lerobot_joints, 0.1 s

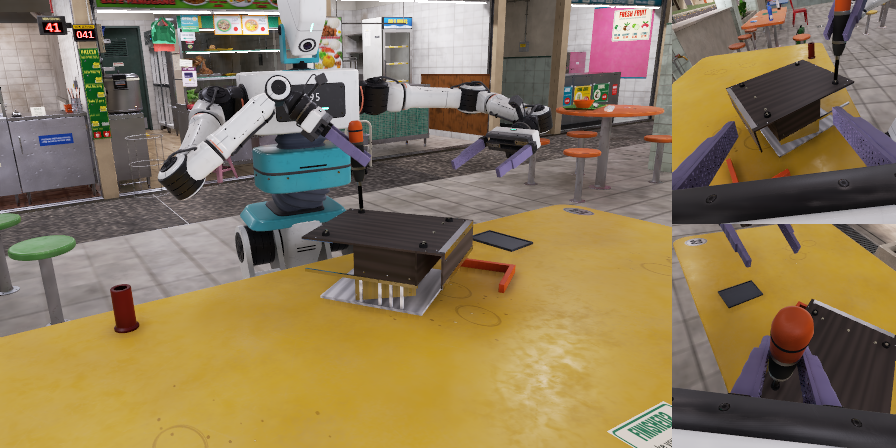R joints 58 30 -46 133 -117 81 23, 399 34 275, 36 68 -63, 88 -47 0, 34. L joints 76 77 -84 81 -22 72 -91, 486 302 239, 20 -91 -36, -98 -21 0, 128. Torso joints 329. Base. Camera 1559 -531 500, -88 37 -29, 40 92 -4
{"right_j1.pos": 57.9, "right_j2.pos": 29.6, "right_j3.pos": -46.1, "right_j4.pos": 133.2, "right_j5.pos": -116.7, "right_j6.pos": 81.5, "right_j7.pos": 23.0, "right_grip.pos": 27, "left_j1.pos": 76.0, "left_j2.pos": 77.0, "left_j3.pos": -83.7, "left_j4.pos": 81.3, "left_j5.pos": -21.8, "left_j6.pos": 71.9, "left_j7.pos": -91.5, "left_grip.pos": 100, "t1.pos": 328.9, "forward.pos": 0.0, "left.pos": 0.0, "turn_left.pos": 0.0}

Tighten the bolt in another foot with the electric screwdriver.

{"right_j1.pos": 57.6, "right_j2.pos": 29.5, "right_j3.pos": -46.7, "right_j4.pos": 133.2, "right_j5.pos": -117.4, "right_j6.pos": 81.8, "right_j7.pos": 23.5, "right_grip.pos": 0, "left_j1.pos": 76.0, "left_j2.pos": 76.9, "left_j3.pos": -83.7, "left_j4.pos": 81.2, "left_j5.pos": -21.8, "left_j6.pos": 71.9, "left_j7.pos": -91.4, "left_grip.pos": 100, "t1.pos": 328.6, "forward.pos": 0.2, "left.pos": 0.0, "turn_left.pos": 0.0}
